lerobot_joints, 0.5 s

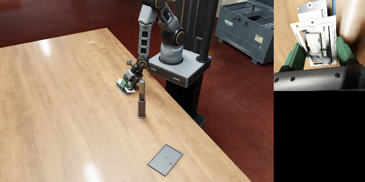R joints 7 30 145 -131 25 48, 372 -100 35, 32 -36 -88, -90 18 -40, 66. Torso joints 474. Base. Camera 1279 721 934, -61 -50 -61, -63 77 0
{"j1.pos": 7.4, "j2.pos": 29.9, "j3.pos": 144.8, "j4.pos": -130.7, "j5.pos": 24.9, "j6.pos": 48.0, "grip.pos": 70, "t1.pos": 474.1, "forward.pos": 0.0, "left.pos": 0.0, "turn_left.pos": 0.0}

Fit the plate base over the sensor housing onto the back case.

{"j1.pos": 9.0, "j2.pos": 26.9, "j3.pos": 144.4, "j4.pos": -124.1, "j5.pos": 19.2, "j6.pos": 39.5, "grip.pos": 65, "t1.pos": 474.1, "forward.pos": 0.0, "left.pos": 0.0, "turn_left.pos": 0.0}
